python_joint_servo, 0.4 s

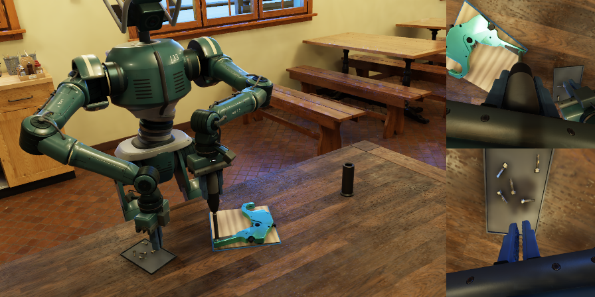R joints 79 39 -111 94 -102 63 21, 444 -189 51, 0 0 -100, -63 78 0, 7. L joints 79 5 -84 71 78 -91 65, 498 -26 191, 0 0 -100, 0 -100 0, 36. Torso joints 440. Base. Camera 1383 -445 740, -81 43 -39, 49 87 -7
right.servo_j([1.379, 0.677, -1.944, 1.647, -1.779, 1.101, 0.370])
right.gripper.move(0.007)
left.servo_j([1.374, 0.091, -1.459, 1.236, 1.360, -1.594, 1.133])
left.gripper.move(0.036)
torso.move(0.440)
base.move(0.000, 0.000, 0.000)

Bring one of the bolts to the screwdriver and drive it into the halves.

right.servo_j([1.378, 0.675, -1.943, 1.641, -1.774, 1.102, 0.364])
right.gripper.move(0.009)
left.servo_j([1.357, 0.094, -1.470, 1.232, 1.346, -1.570, 1.130])
left.gripper.move(0.000)
